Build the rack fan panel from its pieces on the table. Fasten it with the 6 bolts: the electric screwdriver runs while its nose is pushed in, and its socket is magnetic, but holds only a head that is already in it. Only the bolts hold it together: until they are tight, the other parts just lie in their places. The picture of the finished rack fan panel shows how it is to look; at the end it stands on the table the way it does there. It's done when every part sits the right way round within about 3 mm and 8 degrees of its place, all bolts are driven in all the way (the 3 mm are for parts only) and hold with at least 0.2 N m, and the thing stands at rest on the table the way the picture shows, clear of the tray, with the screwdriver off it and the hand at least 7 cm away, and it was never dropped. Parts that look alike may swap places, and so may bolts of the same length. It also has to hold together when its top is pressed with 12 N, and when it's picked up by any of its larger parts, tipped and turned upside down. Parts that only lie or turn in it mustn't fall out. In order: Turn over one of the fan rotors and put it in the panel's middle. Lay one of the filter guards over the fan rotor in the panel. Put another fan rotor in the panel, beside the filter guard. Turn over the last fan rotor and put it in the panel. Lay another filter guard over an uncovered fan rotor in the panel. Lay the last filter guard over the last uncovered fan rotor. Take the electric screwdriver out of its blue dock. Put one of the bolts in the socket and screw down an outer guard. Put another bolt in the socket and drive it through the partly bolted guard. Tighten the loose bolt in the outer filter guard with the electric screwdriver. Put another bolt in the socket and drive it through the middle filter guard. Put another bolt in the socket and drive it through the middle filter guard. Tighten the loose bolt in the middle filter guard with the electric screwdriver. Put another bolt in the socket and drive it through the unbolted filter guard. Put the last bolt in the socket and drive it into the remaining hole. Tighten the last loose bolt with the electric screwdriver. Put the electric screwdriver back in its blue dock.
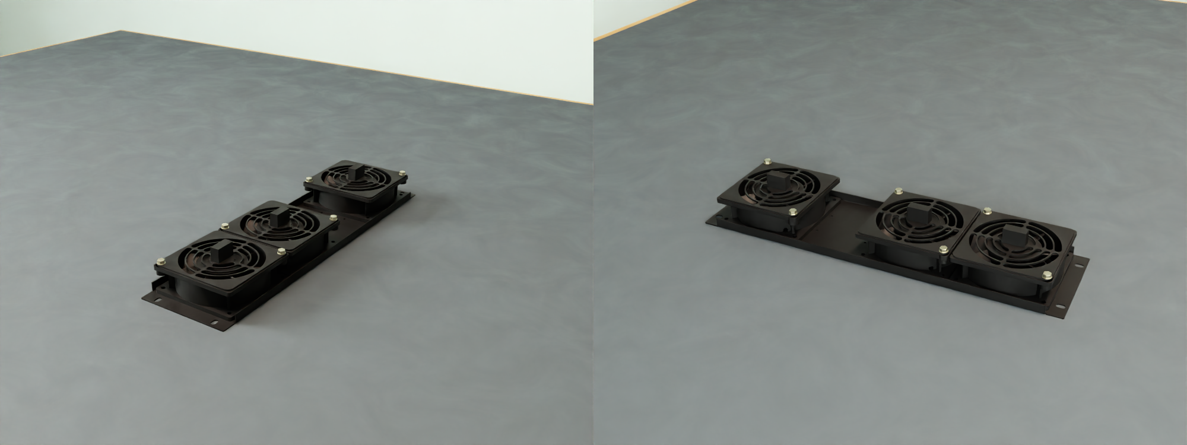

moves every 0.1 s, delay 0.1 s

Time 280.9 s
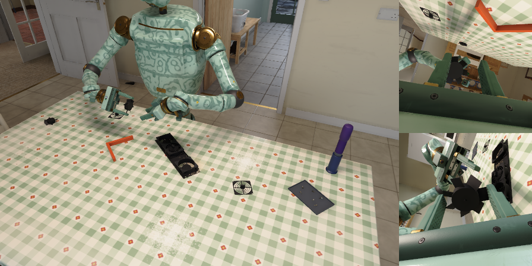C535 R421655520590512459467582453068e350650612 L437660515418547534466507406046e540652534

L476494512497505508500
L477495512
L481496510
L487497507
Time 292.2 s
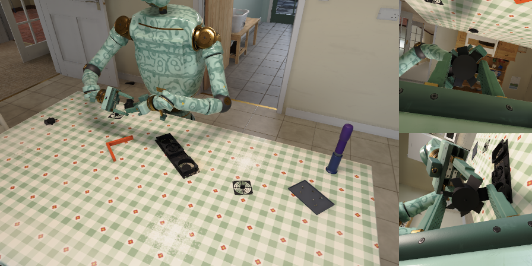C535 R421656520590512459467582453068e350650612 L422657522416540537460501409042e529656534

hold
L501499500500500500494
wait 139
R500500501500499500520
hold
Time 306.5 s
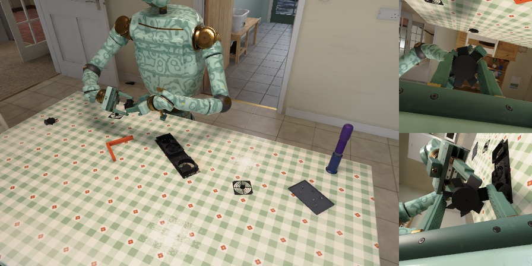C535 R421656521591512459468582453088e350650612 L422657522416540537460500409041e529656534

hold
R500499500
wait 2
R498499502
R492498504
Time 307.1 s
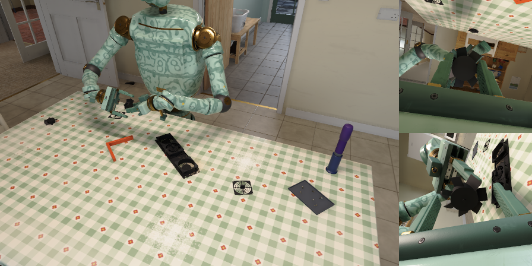C535 R421655521591512460468582452088e349650612 L422657522416540537459501409041e529656534

R482498507500501501500 L502500500
R471499512502502502500 L507501497
R461503515506504505500 L515503494499500499500
R454509515510506508500 L523506492496502496500
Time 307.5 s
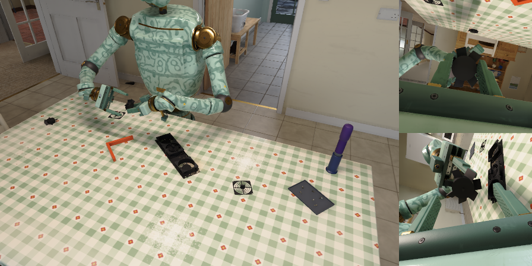C535 R409656525589517457463582457088e343646620 L425658521416541537460500409041e532656534

R451513513513508511500 L525509493491505492500
R450515513515509513500e476465520 L521511496486507488500e509486488
R449516513516510513500 L517512498483509486500
R446517514516510513500 L516513499481510484500
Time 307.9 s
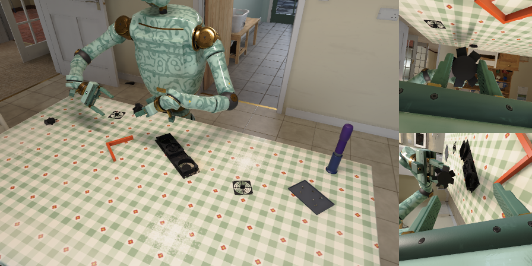C535 R384663532575545452442580485088e333632629 L436663518430563534448489415041e536650529

R446517515516510513500 L517514499481510483500
R447516515516510513500 L517514498480510483500
R448516515516510514500 L517513497480510483500
R447517516516510514500 L518512497480510483500
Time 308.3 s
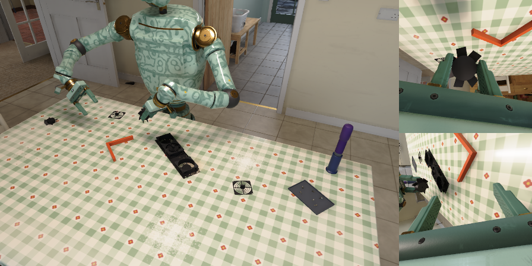C535 R363669538559567455428569509088e329621634 L442669517451584523434481427041e536643523

R447516517516510514500 L518511497480510483500
R447515517516510514500 L518511496481510483500e491491490
R447515517516510514500 L517510495481510483500
R448515515515510513500 L517510496481510483500
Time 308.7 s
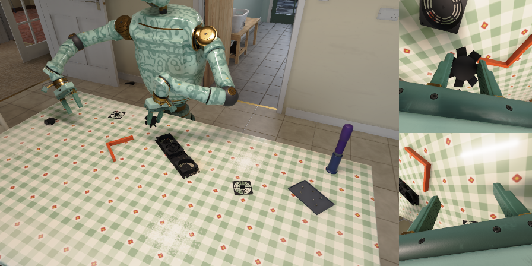C535 R339676546537586466420548536088e327616635 L450674515476597501419481444041e533638518

R448515515516510513500 L517509496480510483500
R448515516516510514500 L517509495480510483500
R448514517516510514500 L516508495481510484500
R450513517515510513500 L516507496481510484500
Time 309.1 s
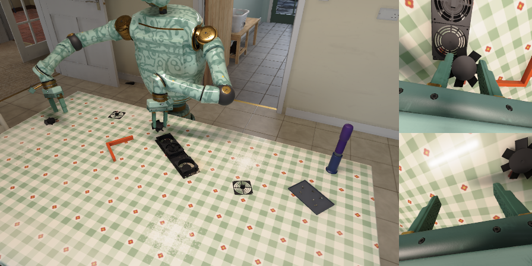C535 R313683554512598486421518559088e327616630 L458678513501595470407490465041e528635515

R456516514514508512500 L515508496483509485500e489501498
R466522511511506510500 L512512497485507487500
R478524507507504507500 L508518498490505491500
R489521504 L504522499495503496500
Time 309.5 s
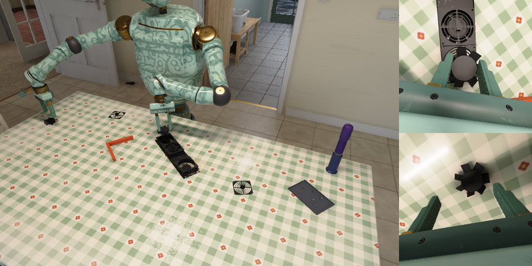C535 R300692558500600500425500567088e328619623 L463684511512587452403500475041e525637515

R498514501501500501500 L502522501498501499500
R501506499 L501516501
L501509501500500500500
hold
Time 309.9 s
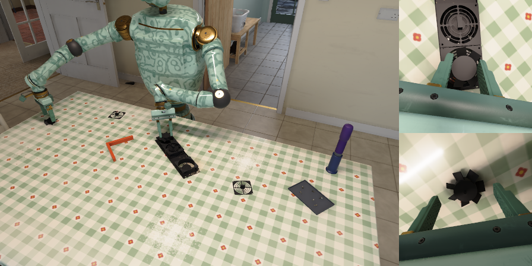C535 R300694558499600500425500567088e329620622 L463690511513586451403500475041e525641518

L500500500
hold
L500499500
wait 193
L500500500500501500500
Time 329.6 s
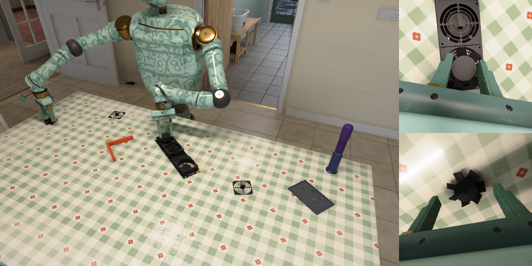C535 R300694558499600500425500567088e329620622 L463690511513586451403500475041e525641518

R500500501500498500500 L500500500500504499500
R500500501500495500500 L500500500500505499500
R500501501500492500500 L500501499
R500503501500488500500 L500502499
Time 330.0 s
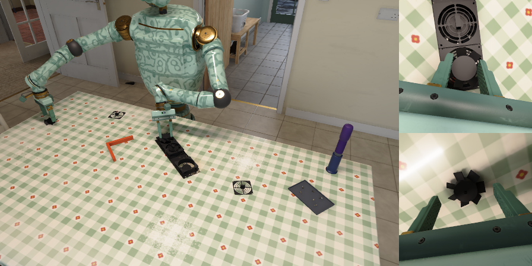C535 R299695558499600500419500559088e329621622 L463691511511586451402501480041e526641518

R501505500500484500500 L501502501
R501506500500482500500
R500505500500482501500 L500500502
R500505500500485501500 L499500501
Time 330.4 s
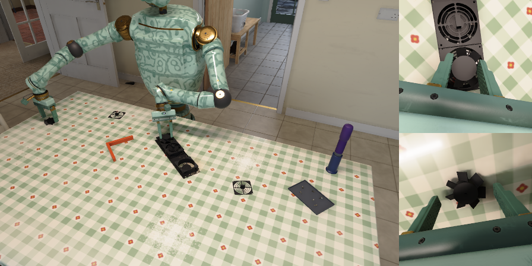C535 R299697558499600500407499536088e329622621 L463691511511586451402501480041e526642519

R500507500500489500500 L499500499
R500508500500493500500 L500501499
R500507500 L501501500
R501505500500499500477 L502501501
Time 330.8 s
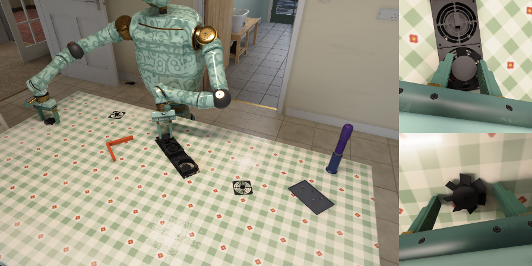C535 R299701558499600500404499528088e330624620 L463692511511586451402501480041e526642519

L501501500
R500500501 L500503500
L500505500
L500506501
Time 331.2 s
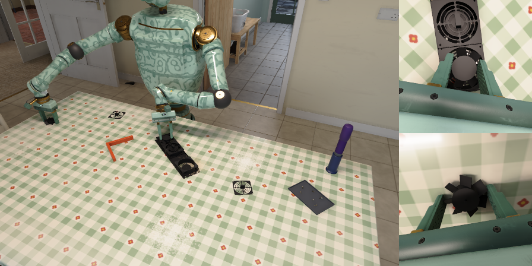C535 R299701558499600500404499527069e330624620 L463693511511586451402501480041e526642519

R500499500500501500496 L500505501
Re499496499 L500503500
hold
hold
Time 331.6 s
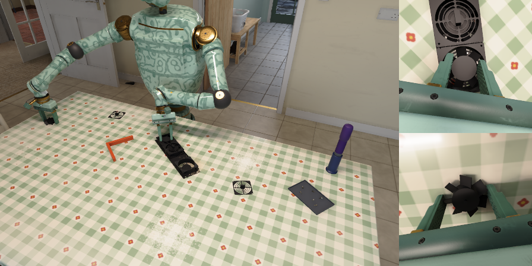C535 R299701558499600500404499528068e330623620 L463695511511586451402501480041e526643519

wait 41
L500500501
L500501502
L500502503
L500503501
L500503499
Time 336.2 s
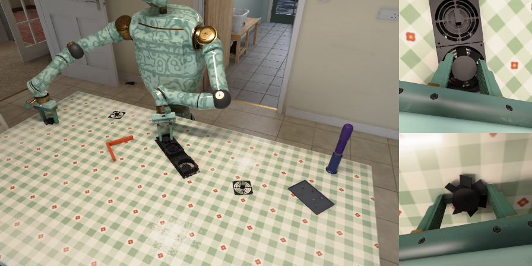C535 R299701558499600500404499528068e330623620 L463695511511586450402501480041e526643520

L501503500501500500500
L502502502
L501501501
L500501499
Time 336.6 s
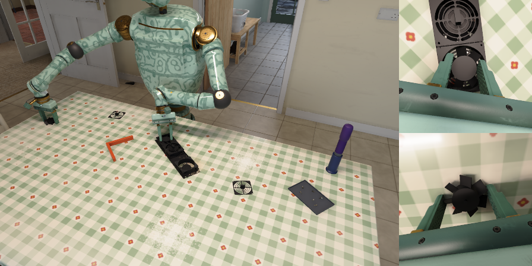C535 R299701558499600500404499528068e330623620 L463695511511586450402501480041e526643520

L501500499
L502500501
L501500501
L499501500
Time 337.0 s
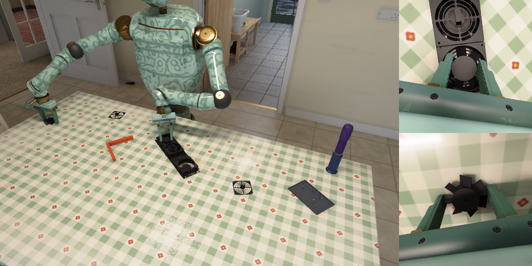C535 R299701558499600500404499528068e330623620 L463696511511586451402501480041e527643520

L500501499
L501501499
L500502500
L499502500
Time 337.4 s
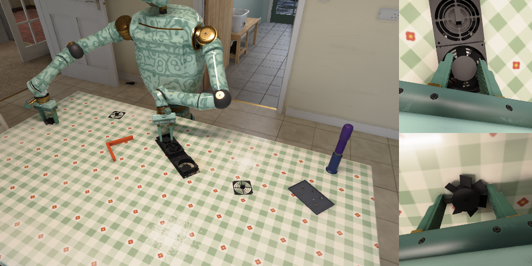C535 R299701558499600500404499528068e330623620 L463696511511586451402501480041e526643520

hold
L500502499
L500501500
L499501501
L499501500
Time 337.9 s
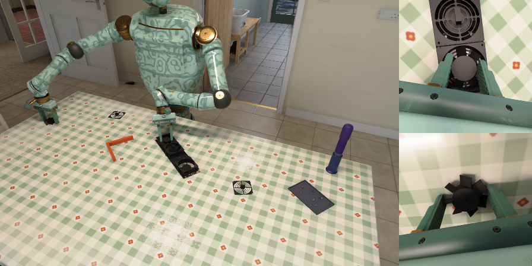C535 R299701558499600500404499528068e330623620 L463696511511586451402502480041e526643520

L500501499
hold
L500500500
hold
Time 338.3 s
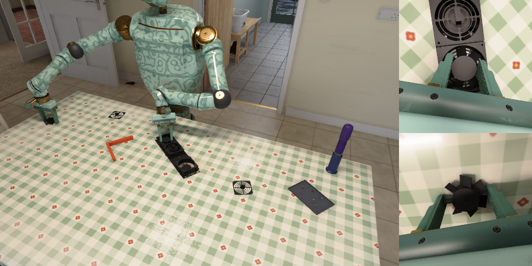C535 R299701558499600500404499528068e330623620 L463696511511586451402501480041e526643520

L500501500
hold
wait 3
Le503508507
hold
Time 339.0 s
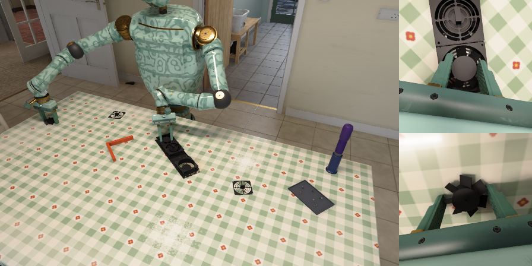C535 R299701558499600500404499528068e330623620 L463696511511586451402501480041e527644521

hold
hold
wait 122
R500496500 L500501500500500500514
R500490500 L500500500500500500504
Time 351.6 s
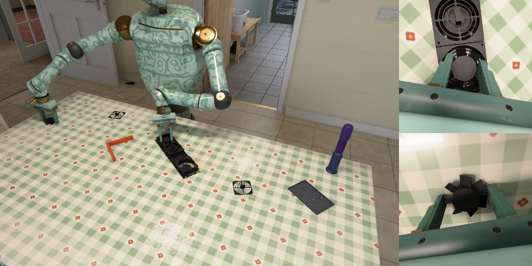C535 R299700558499600500404499528068e330623620 L463696511511586451402502480049e527645521

R502480500
R505468499500500498500
R515462497500502494500
R528463493500505489500
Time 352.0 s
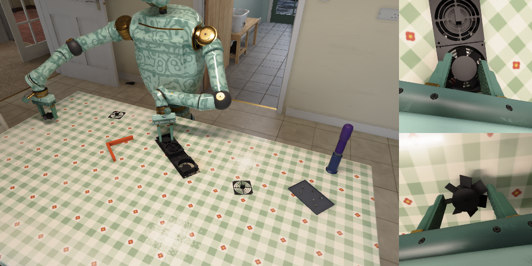C535 R302688557502600499404503530068e328618623 L463696511511586451402501480044e527645521

R540471489501507485500 L500497500
R549480487501508482500 L500491500
R554486485501509481500 L500482500
R555488485501509480500 L500472500
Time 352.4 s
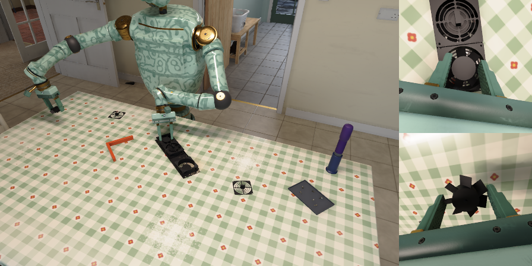C535 R325678551529596498414527542068e327616622 L463690511511586451402501480045e527644520

R555488484500509480500 L498469501503498503500
R554487485500509480500 L494471501508493507500
R555486485501509479500 L491476502513489510500
R554486484501509479500 L489483502516487513500
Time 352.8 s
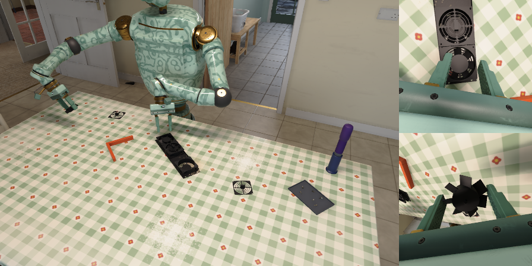C535 R345674546552585494429547552068e328618620 L461680511507592461404495471045e526638516

R553486484500510480500 L487488502517486515505
R554486484500510480500 L486490503518486516500
R554486484500509480500 L486489503518486517497e511505506
R553485483500510480500 L486489502518486518500
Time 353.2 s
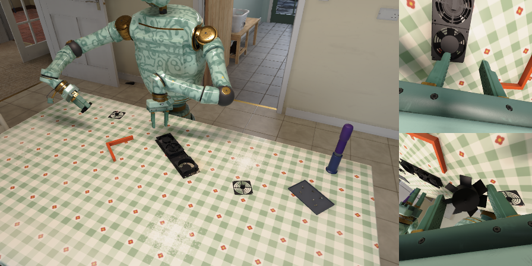C535 R369668539573567486453564561068e330622618 L455675513489598486416484449048e530638517

R553485483500510480500 L486489502518488518500
R552484484500510480500e507515496 L486489502518489518500
R552484484500509479500 L487489502518489518500
R551485484500509480500 L488489502518490518500
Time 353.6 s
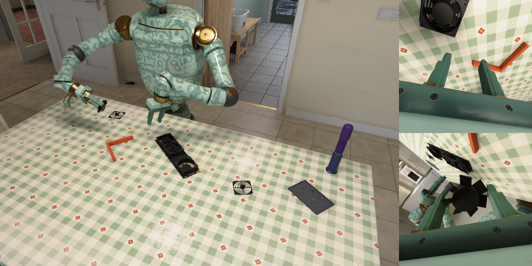C535 R394661531588540474486574566068e333629616 L448670514460591511434480428047e536641521

R550485483500510480500 L487488502519490518500e509514515
R549485483500510481500 L488487502519491519500
R545487485500509484500 L488487502519492519500
R539492486500506488500 L489488502519493519500
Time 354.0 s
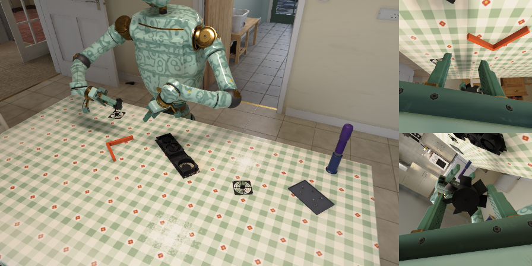C535 R412656525591520463510574567068e340639613 L443665514438574526447486416047e539647527

R530496488500504492500 L489488502519493519500
R521499492 L489488501518494517500
R512500496 L486488503515495515500e491517515
R505500498 L479490508511497511500
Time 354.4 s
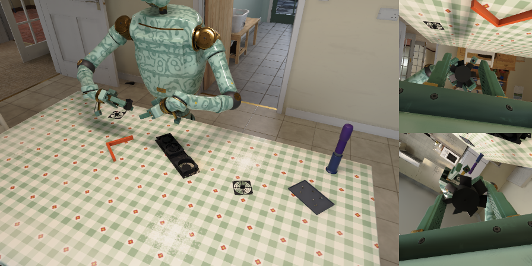C535 R422655521591514460518573567068e344643609 L437660515419547536458497409047e538653534

L475493511507498507500
L475495511
L480497509
L487497507
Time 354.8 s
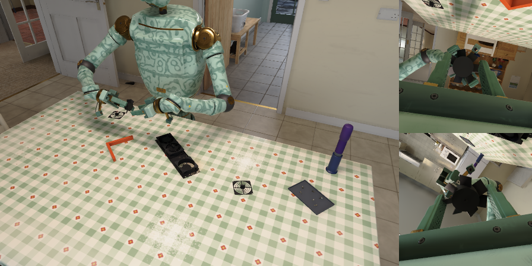C535 R422655521591514460518573567068e344643609 L426657519416539537459500409047e531657535

L493498504
hold
hold
hold
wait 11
